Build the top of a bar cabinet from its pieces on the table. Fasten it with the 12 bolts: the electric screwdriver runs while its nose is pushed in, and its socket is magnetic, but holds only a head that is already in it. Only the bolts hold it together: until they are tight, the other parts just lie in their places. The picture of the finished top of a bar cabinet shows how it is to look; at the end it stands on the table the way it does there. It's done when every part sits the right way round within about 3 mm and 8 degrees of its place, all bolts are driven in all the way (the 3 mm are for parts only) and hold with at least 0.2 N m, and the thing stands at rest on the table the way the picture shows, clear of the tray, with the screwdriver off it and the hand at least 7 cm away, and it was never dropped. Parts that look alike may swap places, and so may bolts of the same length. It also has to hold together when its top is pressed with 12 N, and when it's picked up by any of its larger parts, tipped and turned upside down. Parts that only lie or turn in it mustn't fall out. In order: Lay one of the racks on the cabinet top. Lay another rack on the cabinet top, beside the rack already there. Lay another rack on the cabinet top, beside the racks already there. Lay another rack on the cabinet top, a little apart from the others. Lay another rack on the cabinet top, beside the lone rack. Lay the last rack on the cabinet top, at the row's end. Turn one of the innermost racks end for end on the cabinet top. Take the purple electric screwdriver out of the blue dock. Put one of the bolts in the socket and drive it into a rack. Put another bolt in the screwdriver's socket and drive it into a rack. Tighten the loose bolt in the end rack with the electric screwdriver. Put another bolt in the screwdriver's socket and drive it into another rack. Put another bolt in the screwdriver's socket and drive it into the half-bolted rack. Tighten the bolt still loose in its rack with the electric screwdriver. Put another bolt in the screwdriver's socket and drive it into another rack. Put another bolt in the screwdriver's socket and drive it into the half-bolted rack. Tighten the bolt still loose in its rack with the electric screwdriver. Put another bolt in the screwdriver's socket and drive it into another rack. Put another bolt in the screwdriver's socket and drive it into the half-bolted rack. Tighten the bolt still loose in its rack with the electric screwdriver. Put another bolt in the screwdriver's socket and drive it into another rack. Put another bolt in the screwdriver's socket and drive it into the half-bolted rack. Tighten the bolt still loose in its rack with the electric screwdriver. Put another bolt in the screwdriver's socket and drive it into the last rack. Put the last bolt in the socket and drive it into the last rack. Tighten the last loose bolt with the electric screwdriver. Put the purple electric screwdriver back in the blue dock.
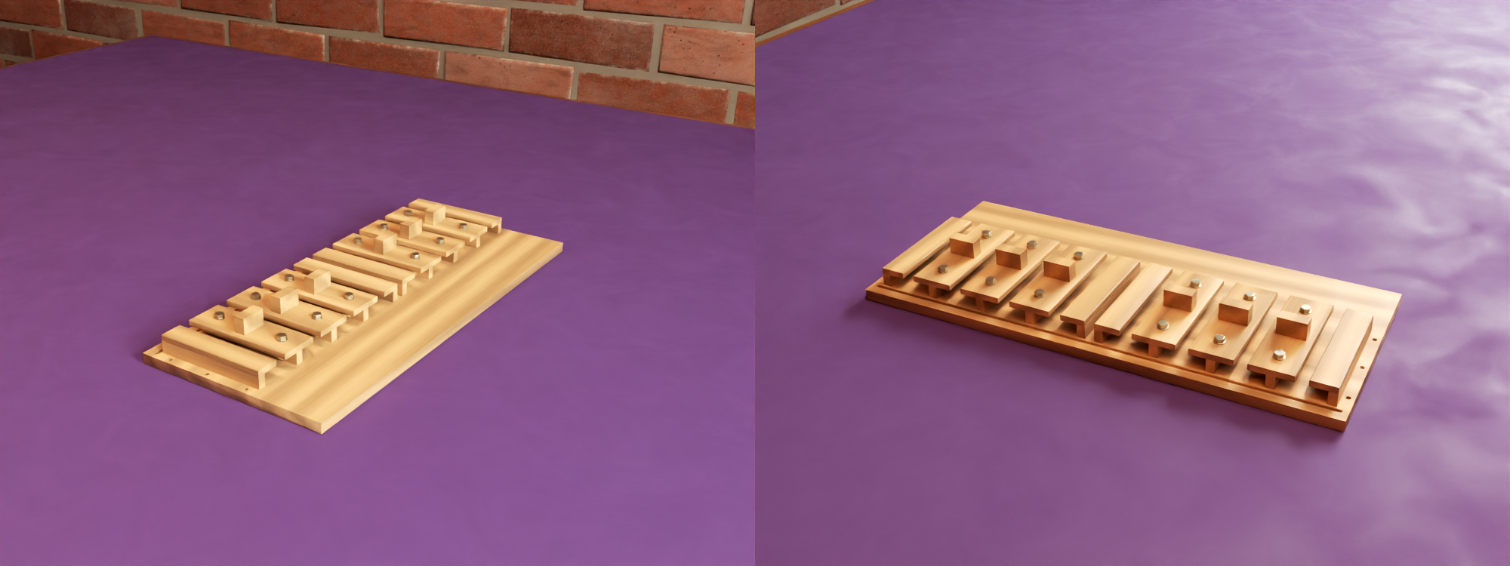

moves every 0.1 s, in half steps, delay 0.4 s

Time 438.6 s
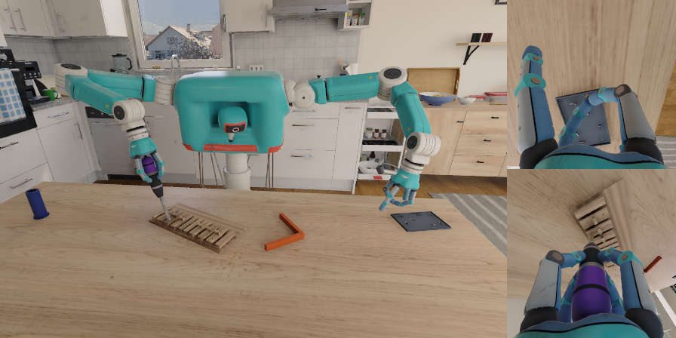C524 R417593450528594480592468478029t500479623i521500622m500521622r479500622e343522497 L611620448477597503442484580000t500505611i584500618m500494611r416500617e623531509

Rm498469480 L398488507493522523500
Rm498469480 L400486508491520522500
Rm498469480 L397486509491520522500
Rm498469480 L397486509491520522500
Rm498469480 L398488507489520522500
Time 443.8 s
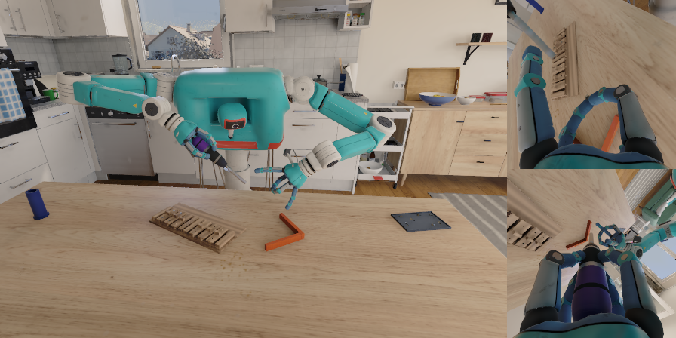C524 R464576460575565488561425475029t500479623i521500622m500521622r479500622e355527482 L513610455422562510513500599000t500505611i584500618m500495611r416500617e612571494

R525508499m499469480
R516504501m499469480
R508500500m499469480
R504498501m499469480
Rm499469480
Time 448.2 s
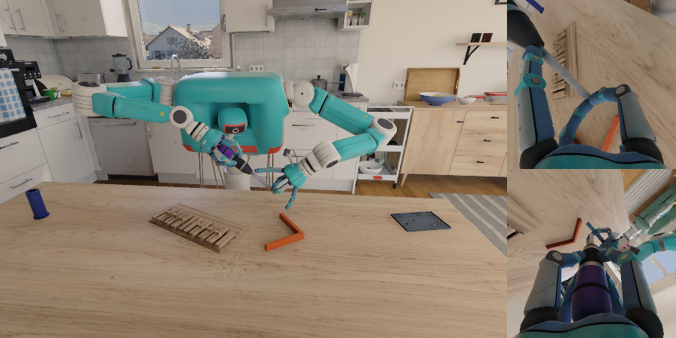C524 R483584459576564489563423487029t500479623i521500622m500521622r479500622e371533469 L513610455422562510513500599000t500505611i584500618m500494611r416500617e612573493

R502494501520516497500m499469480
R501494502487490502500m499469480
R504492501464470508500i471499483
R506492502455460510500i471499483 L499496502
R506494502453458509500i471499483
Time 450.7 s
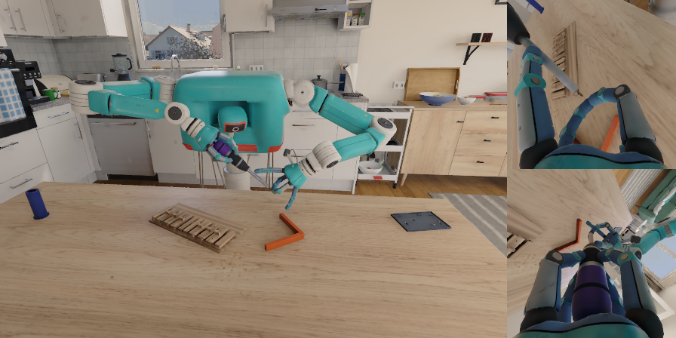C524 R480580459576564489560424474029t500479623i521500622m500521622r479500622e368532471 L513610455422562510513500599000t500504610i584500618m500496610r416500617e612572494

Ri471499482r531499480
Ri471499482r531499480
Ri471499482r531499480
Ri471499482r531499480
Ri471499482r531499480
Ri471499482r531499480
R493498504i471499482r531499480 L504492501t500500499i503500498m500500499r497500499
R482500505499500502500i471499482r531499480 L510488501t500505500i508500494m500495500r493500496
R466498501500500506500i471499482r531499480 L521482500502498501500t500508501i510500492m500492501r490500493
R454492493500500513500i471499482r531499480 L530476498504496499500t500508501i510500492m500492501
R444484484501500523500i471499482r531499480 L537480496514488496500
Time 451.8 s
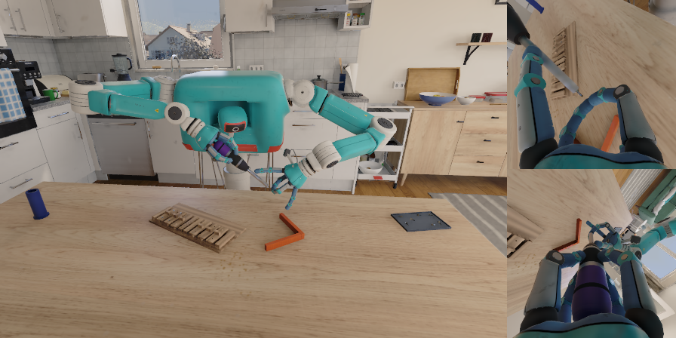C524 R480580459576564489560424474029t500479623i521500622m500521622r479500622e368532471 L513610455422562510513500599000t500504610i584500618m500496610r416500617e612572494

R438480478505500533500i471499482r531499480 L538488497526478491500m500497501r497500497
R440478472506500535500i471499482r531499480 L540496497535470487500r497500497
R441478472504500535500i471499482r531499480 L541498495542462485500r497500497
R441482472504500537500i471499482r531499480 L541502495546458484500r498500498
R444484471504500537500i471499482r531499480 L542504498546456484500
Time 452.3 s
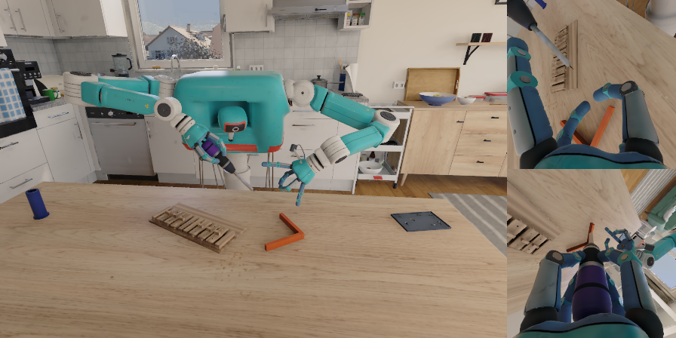C524 R468579456567574490570433474029t500479623i521500622m500521622r479500622e363526475 L520606454423563510506492600012t500513611i595500609m500488611r407500611e615567496

R446490470504500535500i471499482r531499480e519466499 L542504498544456484500
R448494470504500535500i471499482r531499480 L542504498542456483500r498500498
R448496470504500537500i471499482r531499480 L542502498544454484500
R450498471504500537500i471499482r531499480 L542502498542454483500r498500498
R454504472504500535500i471499482r531499480 L540502497540454485500r496500496
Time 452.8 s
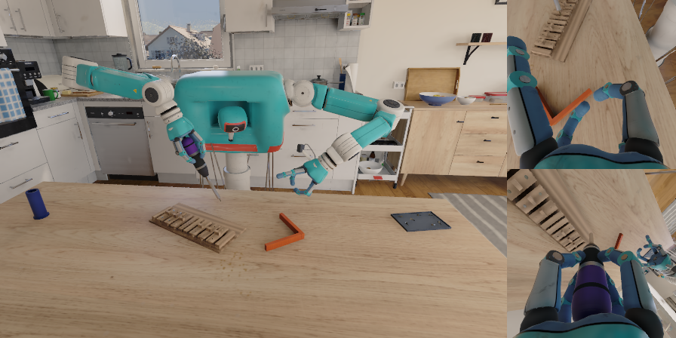C524 R452576448539592494587461471029t500479623i521500622m500521622r479500622e364516477 L531607453428569509468456584013t500513611i596500608m500487611r407500612e619557499

R457508475504500530500i471499482r531499480 L540504497540452485500
R472516483502500521500i471499482r531499480 L542504498540450485500
R484522491500502513500i471499482r531499480 L543502496538450484500
R495520496i471499482r531499480 L543502496536450485500
R498512499i471499482r531499480 L542504498536448485500
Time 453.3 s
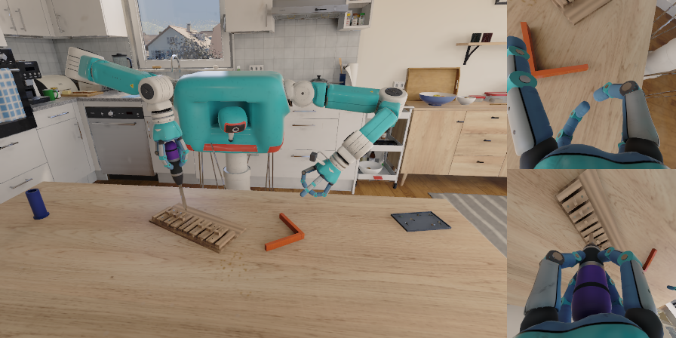C524 R438578440508600498595492470029t500479623i521500622m500521622r479500622e370510475 L543609452435576508433438540013t500513611i596500608m500487611r409500613e621547501

R499504502500500500500i471499482r531499480 L542504498536448485500
Ri471499482r531499480 L542502498536448485500
Ri471499482r531499480 L543502496534448485500
Ri471499482r531499480 L543502496532446484500
Ri471499482r531499480 L542504498532444484500
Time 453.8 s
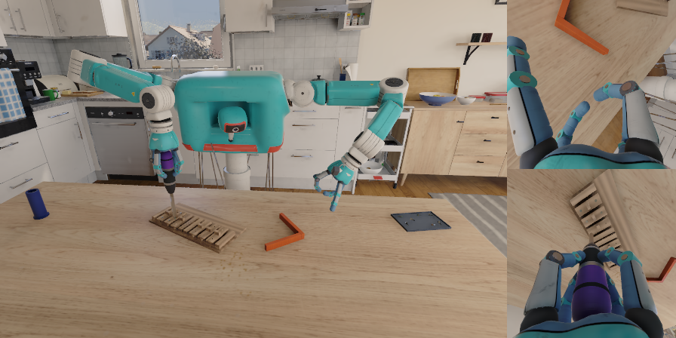C524 R434584438500600499595500469029t500479623i521500622m500521622r479500622e373512473 L554611451443582507419444482013t500513611i596500608m500487611r408500612e622539502

Ri471499482r531499480 L542504498531444486500
Ri471499482r531499480 L542502498529444486500
Ri471499482r531499480 L543502496527444485500
Ri471499482r531499480 L542502498527444487500
Ri471499482r531499480 L542502498527444487500
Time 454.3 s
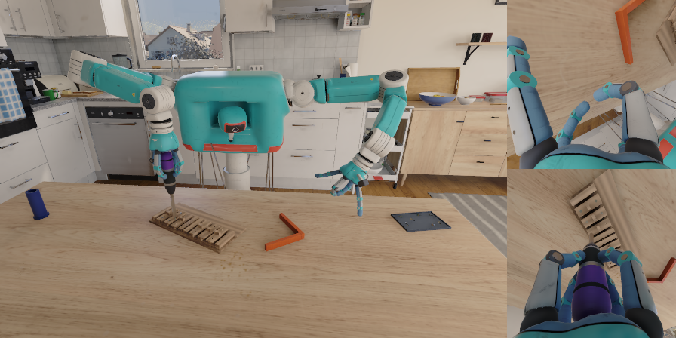C524 R434584438500600499595500470029t500479623i521500622m500521622r479500622e373512473 L566613450451587506436468430013t500513611i596500608m500487611r408500612e622533503

Ri471499482r531499480 L542502498525442486500
Ri471499482r531499480 L540504497523442486500
Ri471499482r531499480 L541504495523440486500
Ri471499482r531499480 L541502495522440488500
Ri471499482r531499480 L542502498520440487500
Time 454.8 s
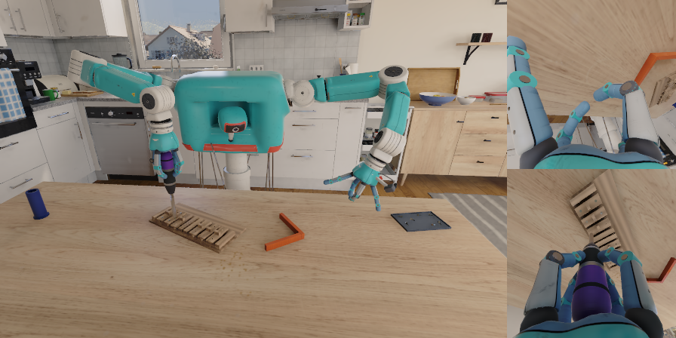C524 R434584438500600499595500470029t500479623i521500622m500521622r479500622e373512473 L578614448459591505479496402013t500513611i596500608m500487611r408500612e622530504

Ri471499482r531499480 L542504500520440487500
Ri471499482r531499480 L542504498519438487500
Ri471499482r531499480 L542504498517438486500
Ri471499482r531499480 L542504498516438488500
Ri471499482r531499480 L542504498516438488500
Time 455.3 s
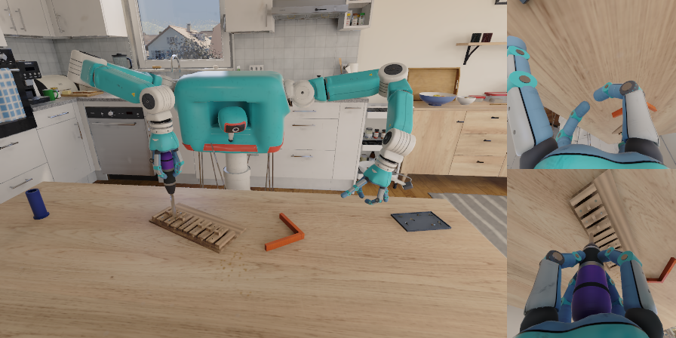C524 R434584438500600499595500470029t500479623i521500622m500521622r479500622e373512473 L589616447467594504535516408013t500513611i596500608m500487611r408500612e622528505

Ri471499482r531499480 L543504496514438487500
Ri471499482r531499480 L541504495512438487500
Ri471499482r531499480 L540502497512438489500
Ri471499482r531499480 L542502498512436489500
Ri471499482r531499480 L542502498510438488500
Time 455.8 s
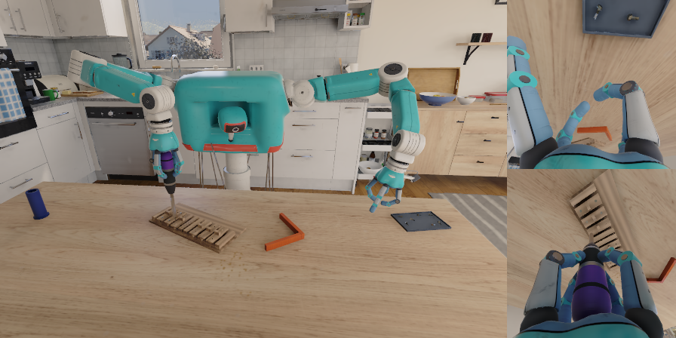C524 R434584438500600499595500470029t500479623i521500622m500521622r479500622e373512473 L601618446476597503581521445013t500513611i596500608m500487611r408500612e622527505

Ri471499482r531499480 L543502496508436488500
Ri471499482r531499480 L543504496505436489500
Ri471499482r531499480 L543504496505436489500
Ri471499482r531499480 L540504497505436489500
Ri471499482r531499480 L540504497503436488500
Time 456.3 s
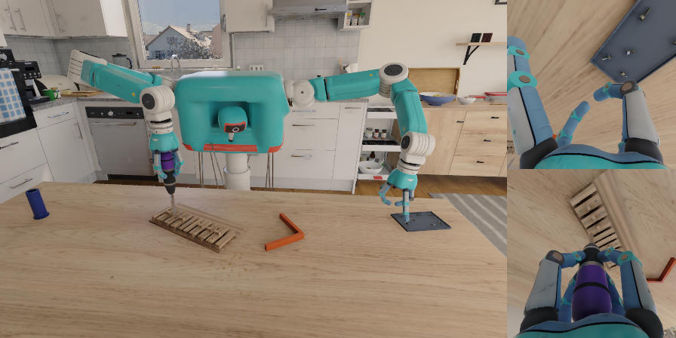C524 R434584438500600499595500470029t500479623i521500622m500521622r479500622e373512473 L612620445486599502599514501013t500513611i596500608m500487611r408500612e622528505

Ri471499482r531499480 L540504497501438490500
Ri471499482m501469480r531499480 L538502499501442490500
Ri471499482m501469480r531499480 L529500500500456492500
Ri471499482m501469480r531499480 L519500499499472496500
Ri471499482m501469480r531499480 L508498500499486498500
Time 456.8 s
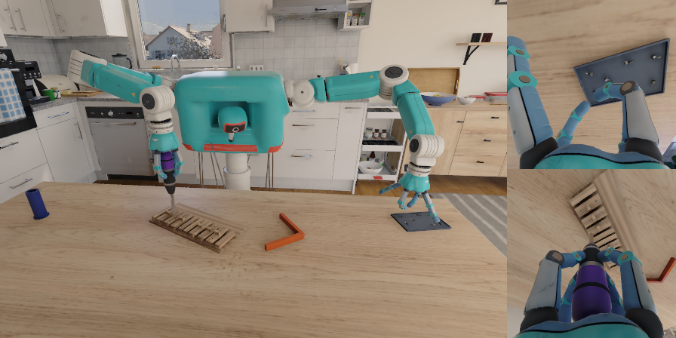C524 R434584438500600499595500470029t500479623i521500622m500521622r479500622e373512473 L624622443495600500582504558013t500513611i596500608m500487611r408500612e622529505

Ri471499482m501469480r531499480
Ri471499482m501469480r531499480 L501496502
Ri471499482m501469480r531499480 L501496502500500500500
Ri471499482m501469480r531499480
Ri471499482m501469480r531499480
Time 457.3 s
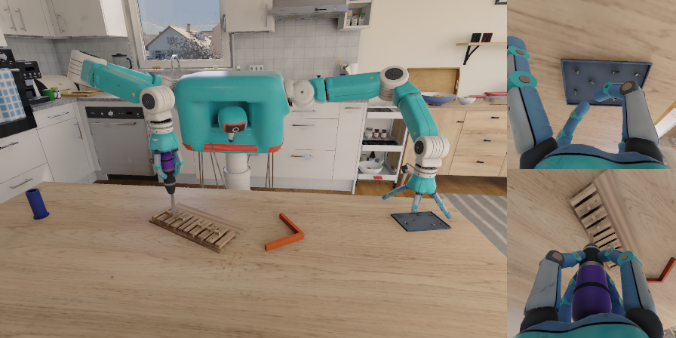C524 R434584438500600499595500470029t500479623i521500622m500521622r479500622e373512473 L629623443500600499561500579013t500513611i596500608m500487611r408500612e622531504

Ri470499482m501469480r531499480
Ri470499482m501469480r531499480
Ri471499482m501469480r531499480
Ri471499482m501469480r531499480
Ri471499482m501469480r531499480
Ri471499482m501469480r531499480
Ri471499482m501469480r531499480
Ri471499482m501469480r531499480
Ri471499482m501469480r531499480
Ri471499482m501469480r531499480
Ri471499482m501469480r531499480
Ri471499482m501469480r531499480
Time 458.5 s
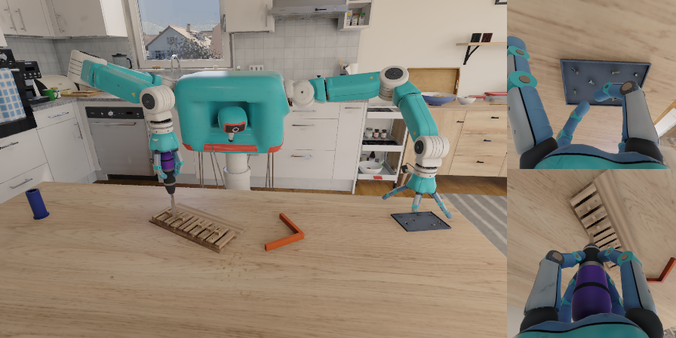C524 R434584438500600499595500470029t500479623i521500622m500521622r479500622e373512473 L629623443500600500561500579013t500513611i596500608m500487611r408500612e622530504

Ri471498482m501469480r531499480
Ri471498482m501469480r531499480
Ri471498482m501469480r531499480
Ri471498482m501469481r531499480
Ri471498482m501469481r531499480
Ri471498482m501469480r531498480
Ri471498482m501469480r531498480
Ri471498482m501469480r531498480
Ri471498482m501469480r531498480
Ri471498482m501469480r531498480
Ri471498482m501469480r531498480
Ri471498482m501469480r531498480
Ri471498482m501469480r531498480
Ri471498482m501469480r531498480
Ri470498482m501469480r531498480
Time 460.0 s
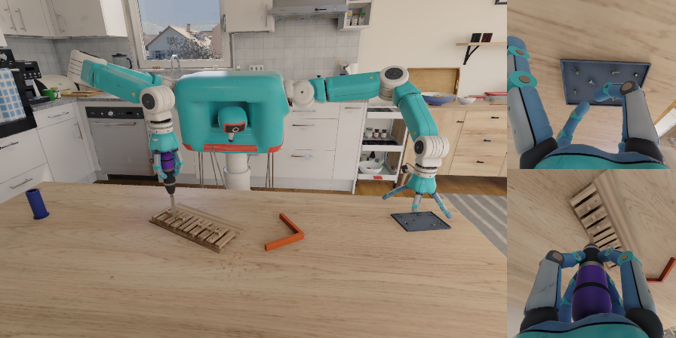C524 R434584438500600499595500470029t500479623i521500622m500521622r479500622e373512473 L629623443500600500561500579013t500513611i596500608m500487611r408500612e622530504

Ri470498482m501469480r531498480
R501496502i471498482m501469480r531498480
R501500502i471498482m501469481r531498480
R501504502i471498482m501469480r531498480
R499506504i470498482m501469480r531498480
R501506504i470498482m501469480r531498480
R501506504i470498482m501469481r531498480
R501504502i471498482m501469481r531498480
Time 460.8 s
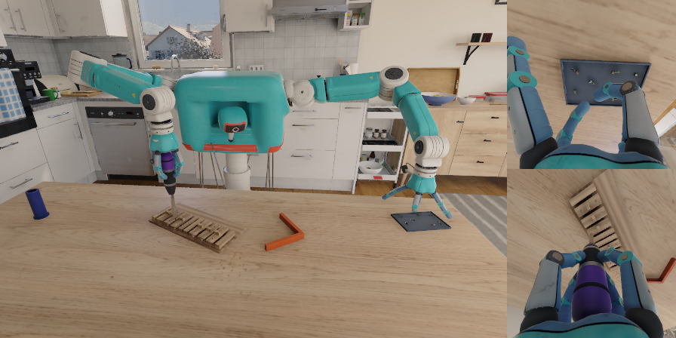C524 R434585438500600499595500470029t500479623i521500622m500521622r479500622e373512473 L629623443500600500561500579013t500513611i596500608m500487611r408500612e622530504

R499504502i470498482m501469481r531498480
R499502502i470498482m501469480r531498480
R499500502i470498482m501469480r531498480
R501498502i470498482m501469480r531498480
R499496502i470498482m501469481r531498480
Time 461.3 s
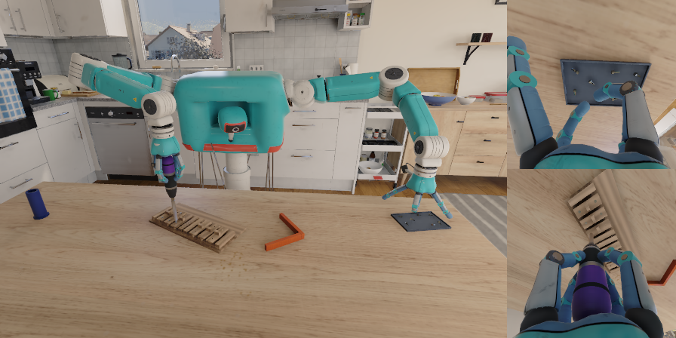C524 R434588438500600499595500470029t500479623i521500622m500521622r479500622e373514472 L629623443500600500561500579013t500513611i596500608m500487611r408500612e622530504

Ri470498482m501469481r531498480
Ri470498481m502469480r531498480
Ri470498481m502469480r531498480
Ri470498481m502469480r531498480
Ri470498482m502469481r531498480
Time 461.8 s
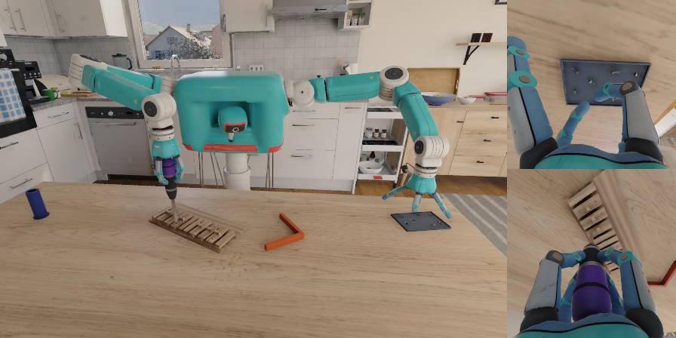C524 R434589438500600499595500470029t500479623i521500622m500521622r479500622e373515472 L629623443500600500561500579013t500513611i596500608m500487611r408500612e622530504

Ri470498482m502469481r531498480
Ri470498481m502469480r531498480
Ri470498481m502469480r531498480
Ri470498481m502469480r531498480
Ri470498481m502469480r531498480
Ri470498481m502469480r531498480
Ri470498481m502469480r531498480
Ri470498481m502469480r531498480
Ri470498481m502469480r531498480
Ri470498481m502469480r531498480
Ri470498481m502469480r531498480
Ri470498481m502469480r531498480
Ri470498481m502469480r531498480
R500496500i470498481m502469480r531498480
Ri470498481m502469480r531498480
R501498502i470498481m502469480r531498480
Ri470498481m502469480r531498480
R501498502i470498481m502469480r531498480
R501498502i470498481m502469480r531498480
Ri470498481m502469480r531498480
